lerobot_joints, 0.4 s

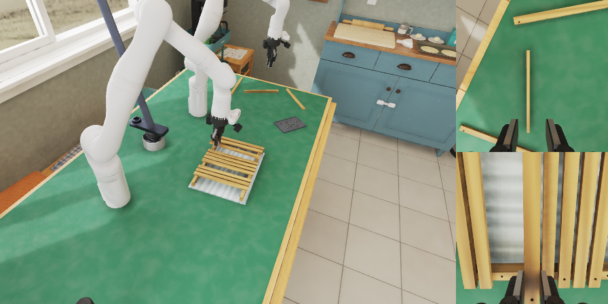R joints 70 36 20 100 -18 49 -37, 299 58 97, -5 -1 -100, 7 -100 1, 15. L joints -74 30 -28 91 14 64 13, 321 706 200, 0 -3 -100, 50 -87 2, 29. Camera 678 -801 889, -26 69 -67, 91 40 5
{"right_j1.pos": 69.6, "right_j2.pos": 36.4, "right_j3.pos": 19.5, "right_j4.pos": 100.0, "right_j5.pos": -18.0, "right_j6.pos": 48.9, "right_j7.pos": -37.1, "right_grip.pos": 18, "left_j1.pos": -74.0, "left_j2.pos": 29.9, "left_j3.pos": -27.8, "left_j4.pos": 91.4, "left_j5.pos": 13.9, "left_j6.pos": 63.6, "left_j7.pos": 13.1, "left_grip.pos": 34}

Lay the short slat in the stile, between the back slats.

{"right_j1.pos": 69.6, "right_j2.pos": 36.4, "right_j3.pos": 19.5, "right_j4.pos": 100.0, "right_j5.pos": -18.0, "right_j6.pos": 49.0, "right_j7.pos": -37.1, "right_grip.pos": 15, "left_j1.pos": -73.6, "left_j2.pos": 29.8, "left_j3.pos": -27.1, "left_j4.pos": 91.9, "left_j5.pos": 14.8, "left_j6.pos": 62.0, "left_j7.pos": 12.6, "left_grip.pos": 34}
